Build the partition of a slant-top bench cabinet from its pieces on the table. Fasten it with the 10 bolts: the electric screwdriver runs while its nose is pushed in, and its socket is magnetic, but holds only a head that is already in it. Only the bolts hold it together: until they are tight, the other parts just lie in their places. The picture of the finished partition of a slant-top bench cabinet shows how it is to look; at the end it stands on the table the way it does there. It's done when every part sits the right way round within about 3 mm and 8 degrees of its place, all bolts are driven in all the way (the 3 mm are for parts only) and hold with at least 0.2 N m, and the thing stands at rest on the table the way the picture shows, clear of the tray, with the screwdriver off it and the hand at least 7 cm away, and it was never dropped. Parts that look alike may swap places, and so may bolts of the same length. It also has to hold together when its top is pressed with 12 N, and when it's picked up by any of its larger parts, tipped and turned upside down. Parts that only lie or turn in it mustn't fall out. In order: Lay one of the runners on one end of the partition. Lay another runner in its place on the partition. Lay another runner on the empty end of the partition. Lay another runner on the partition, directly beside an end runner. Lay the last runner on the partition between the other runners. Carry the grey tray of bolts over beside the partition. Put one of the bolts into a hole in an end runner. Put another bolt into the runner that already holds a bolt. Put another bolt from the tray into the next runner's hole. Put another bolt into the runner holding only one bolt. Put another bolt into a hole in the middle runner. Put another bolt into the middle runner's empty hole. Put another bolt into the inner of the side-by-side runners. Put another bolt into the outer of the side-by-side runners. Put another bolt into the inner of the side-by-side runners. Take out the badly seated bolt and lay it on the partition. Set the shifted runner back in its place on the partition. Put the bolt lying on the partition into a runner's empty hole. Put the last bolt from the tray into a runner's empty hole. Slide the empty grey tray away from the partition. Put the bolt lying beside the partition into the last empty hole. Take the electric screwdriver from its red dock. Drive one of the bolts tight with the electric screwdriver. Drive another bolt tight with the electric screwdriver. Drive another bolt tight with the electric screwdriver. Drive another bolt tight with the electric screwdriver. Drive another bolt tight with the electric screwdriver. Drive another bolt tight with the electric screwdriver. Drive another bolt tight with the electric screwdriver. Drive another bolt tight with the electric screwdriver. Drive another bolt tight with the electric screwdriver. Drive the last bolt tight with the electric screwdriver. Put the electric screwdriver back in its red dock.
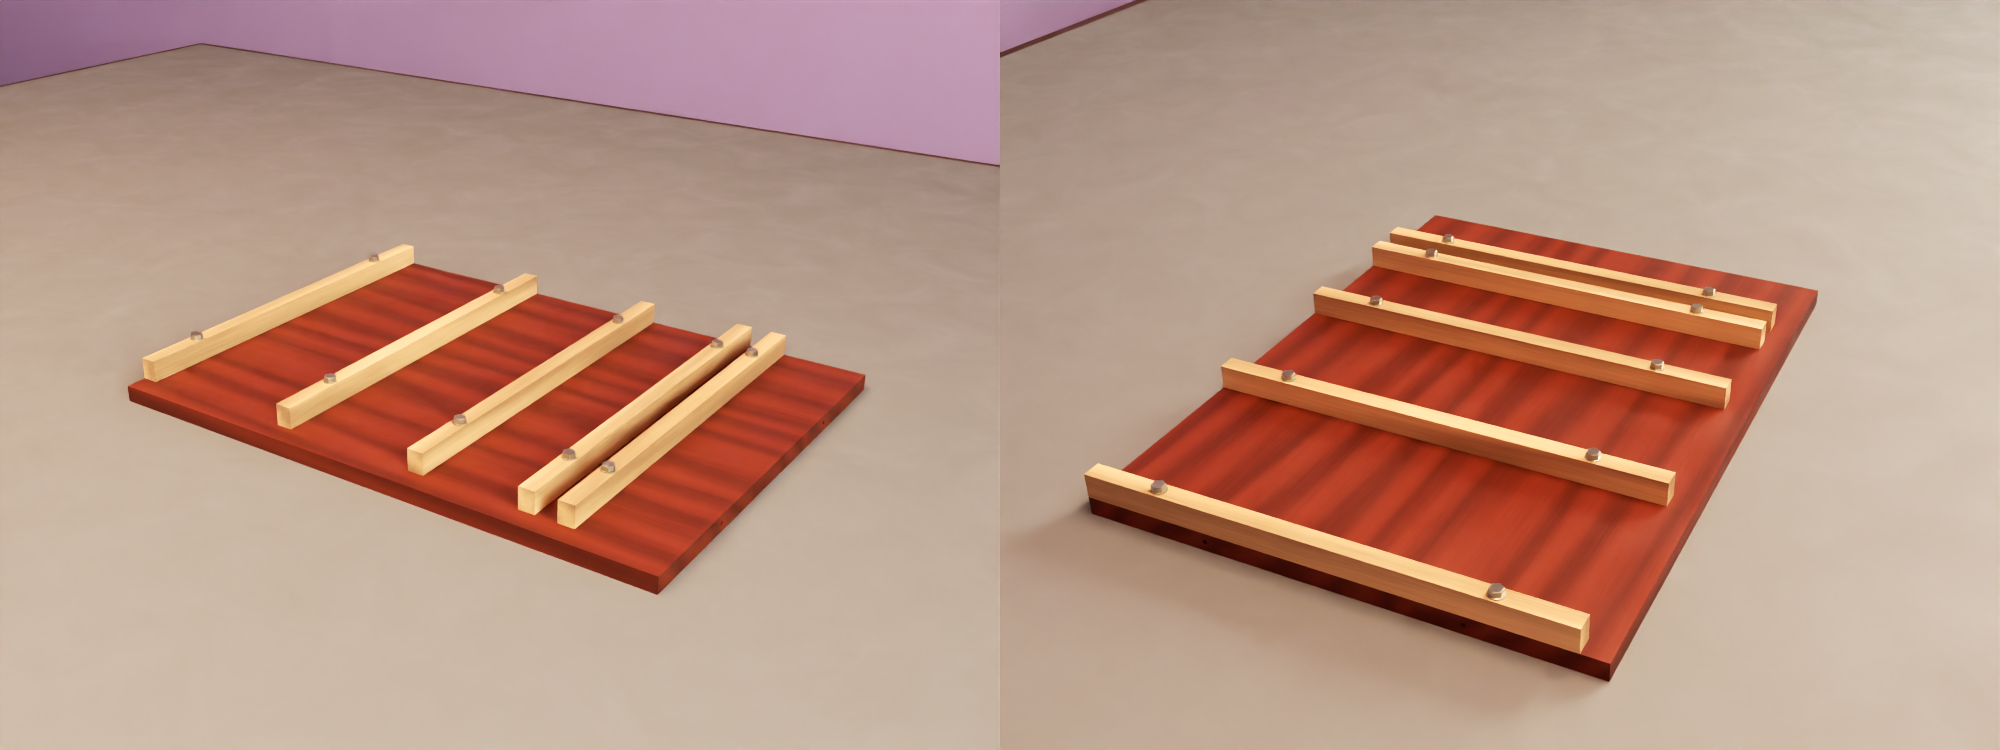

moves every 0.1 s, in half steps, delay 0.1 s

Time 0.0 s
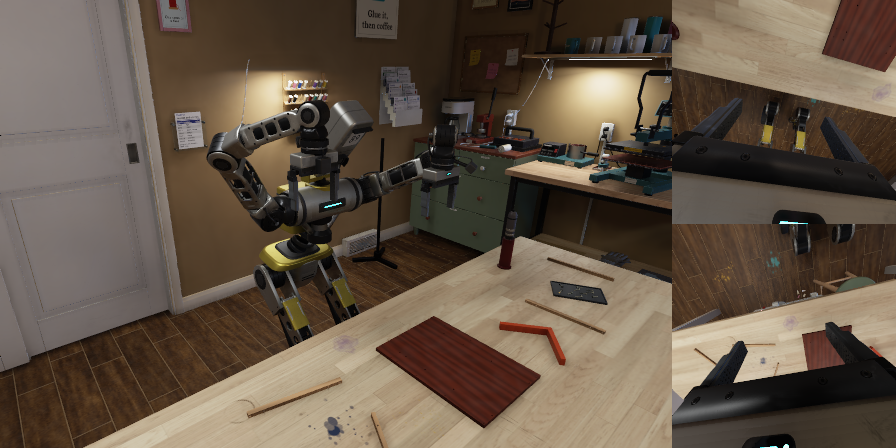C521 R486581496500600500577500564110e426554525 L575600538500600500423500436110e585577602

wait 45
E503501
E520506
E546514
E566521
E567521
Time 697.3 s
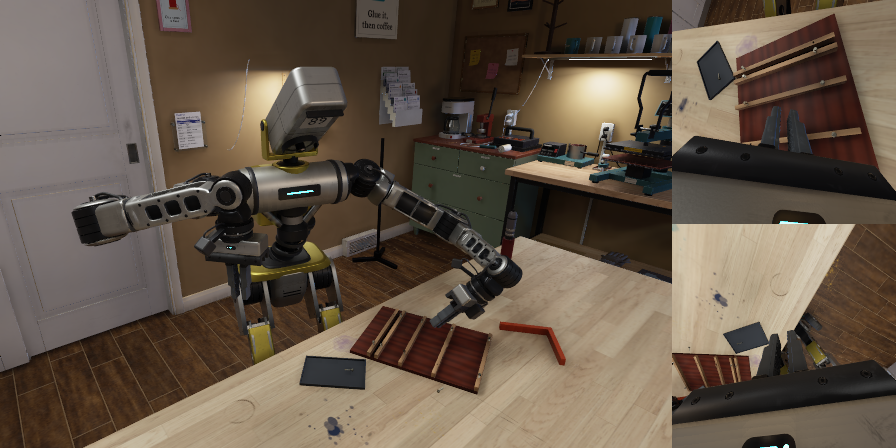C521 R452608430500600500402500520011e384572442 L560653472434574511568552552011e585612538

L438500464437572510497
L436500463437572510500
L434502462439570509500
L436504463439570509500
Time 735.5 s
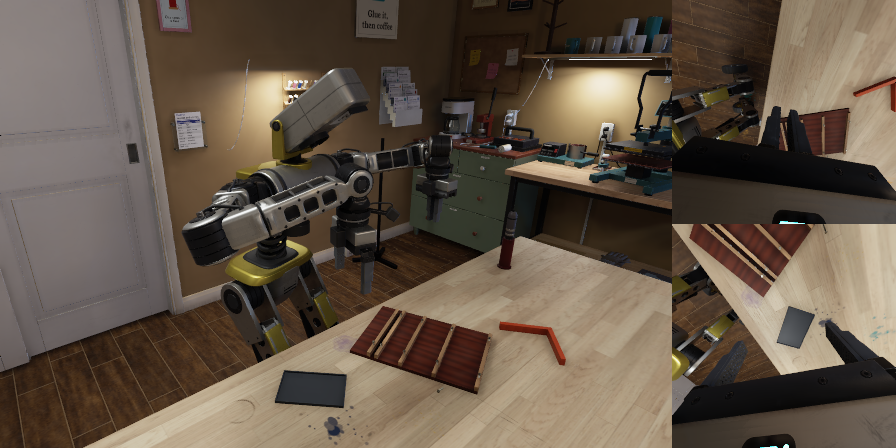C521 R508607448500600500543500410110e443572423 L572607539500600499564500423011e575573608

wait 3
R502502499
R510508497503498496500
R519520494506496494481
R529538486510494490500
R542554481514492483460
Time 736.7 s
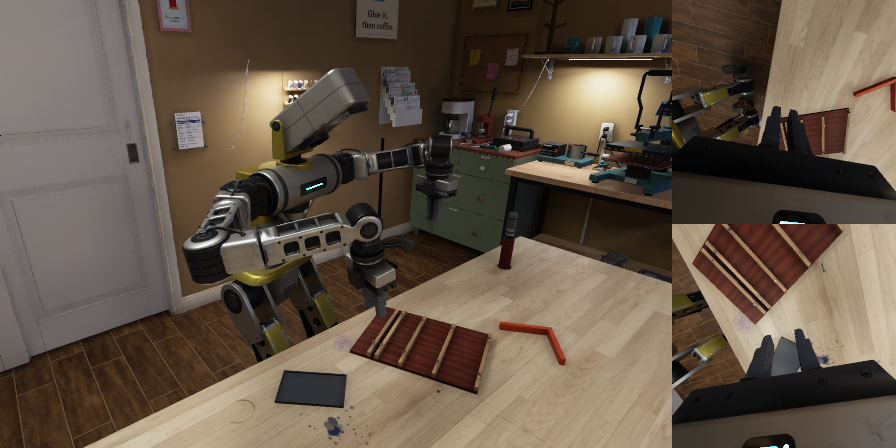C521 R523625441518597517552505415028e442581422 L572607539500600499564500423011e575573609

R568570466516488475500
R563568469515488473500
R564568471517488472500
R566570474515490473500
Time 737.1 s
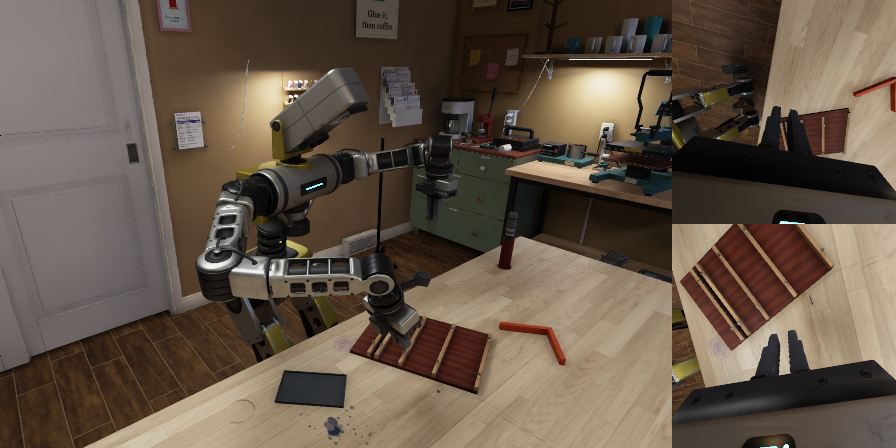C521 R539642433535588533562505422013e448593424 L572607539500600499564499423011e575573609

R564568475513490474500
R559558474512492477500
R544542480508494482500
R527526492505496488500
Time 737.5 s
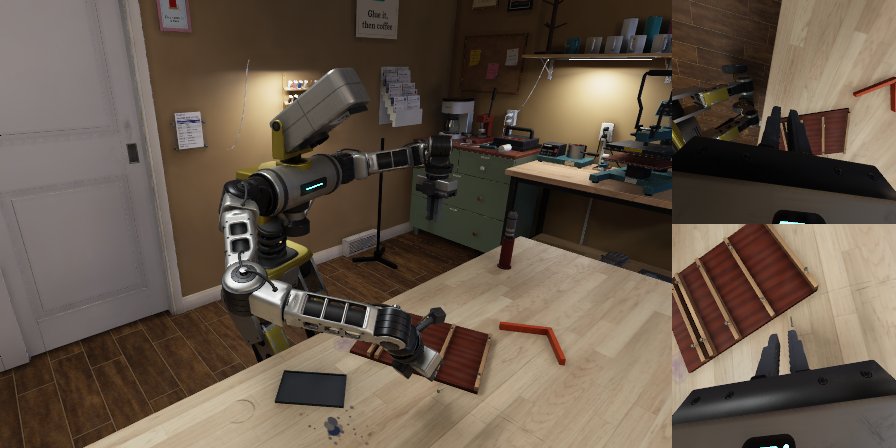C521 R550654428545579542567502426013e456601427 L572607539500600499564500423011e575573609

R514510497
hold
hold
hold
hold
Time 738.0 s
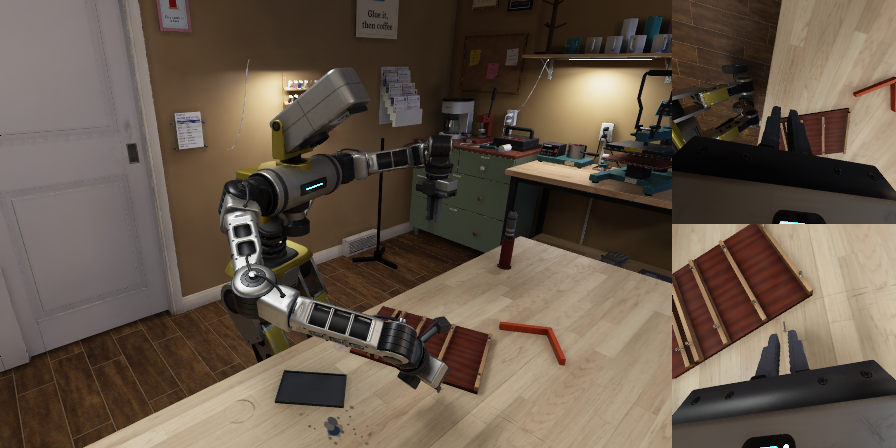C521 R552656427547577544568500427013e460604429 L572607539500600499564500423011e575573609

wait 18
R501504502
R505510504
R508518507
R509524509
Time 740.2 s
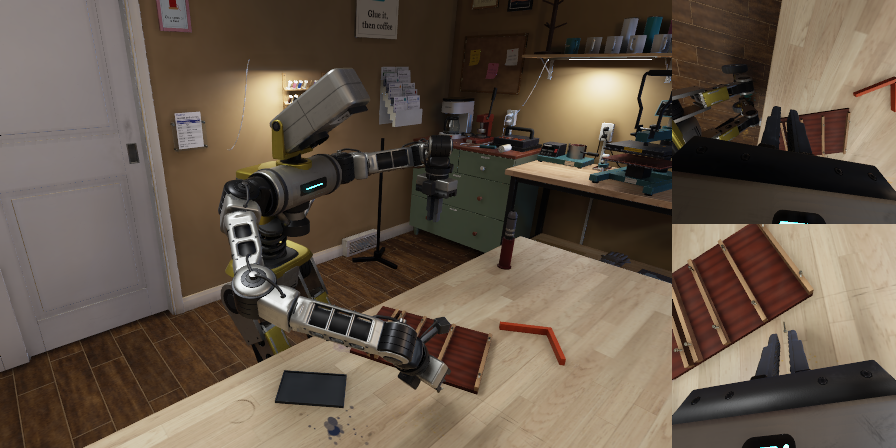C521 R553657428547577544568500427013e461605430 L572607539500600499564500423011e575573609

R512528509500502500500
R513530511
R510528510
R511522512
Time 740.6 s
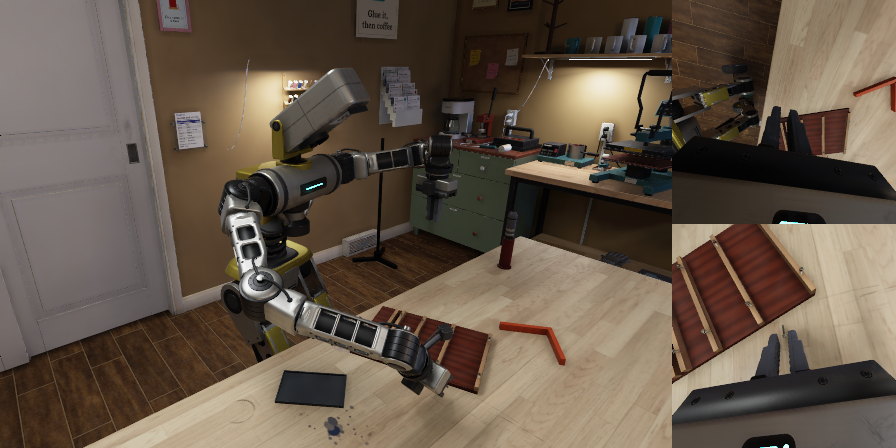C521 R555663430547577544567500426013e463607431 L572607539500600499564500423011e575573609

R509516509
R507512508
R506508506
R504504503
